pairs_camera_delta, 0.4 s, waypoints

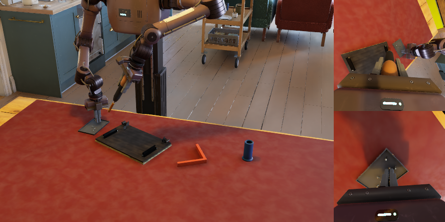R -356 46 2046, 0 89 46, 89 -21 40, 2. L -198 -106 1750, -47 71 53, -42 -71 57, 34. Base. Camera 1007, -1 -89 -46

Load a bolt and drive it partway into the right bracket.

R: position x=+0 y=-26 z=-25 rotation rx=-2.0 ry=-13.6 rz=-10.5 grip=-2 | L: position x=+0 y=-2 z=-1 rotation rx=+0.0 ry=+0.0 rz=+0.1 grip=-34 | base forward=+0 left=+0 turn_left=+0.0
